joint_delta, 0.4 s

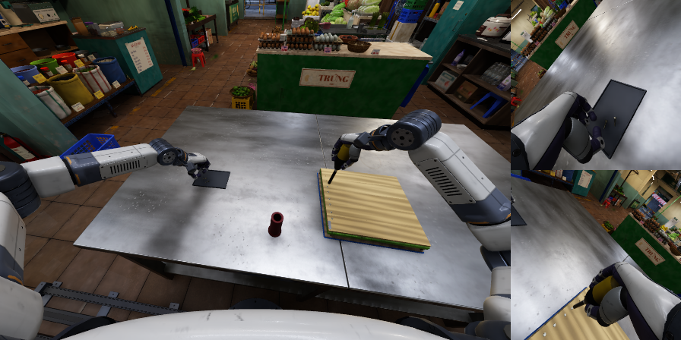R joints 37 57 -24 114 61 -79 22, 540 -288 188, 0 7 -100, 97 26 1, 27, tips 15 24 124, 24 65 125, 5 67 125, -10 43 56, -22 42 51. L joints 80 50 -104 87 79 -35 8, 615 237 27, -3 4 -100, -83 56 5, 3, tips 18 -33 106, 18 -60 107, 6 -44 74, -10 -40 66, -21 -39 60. Torso joints 649. Base. Head 0 48. Camera 129 0 598, 67 0 -74, 0 -100 0

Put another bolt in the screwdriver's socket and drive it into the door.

R504500500501502495501485t503529490i498489496m500487495r500500500l501499501 L480521511569229471875501i500500500m500500499r500500500l500500500 T498 B500500500
